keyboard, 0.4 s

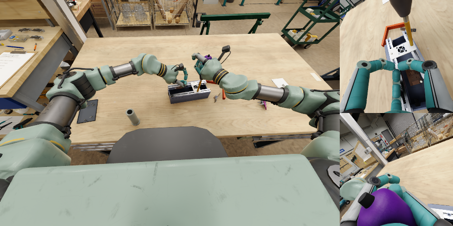R 110 337 486, -58 5 81, 38 90 22, 9, tips 0 0 136, -14 -8 56, 18 -12 84. L 88 469 468, 79 59 15, 24 -7 -97, 8, tips 0 12 133, 10 -6 132, -10 -6 132. Base. Camera 571, 0 87 49, 100 0 0

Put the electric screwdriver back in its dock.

R> r7 s1 x9 L> x1
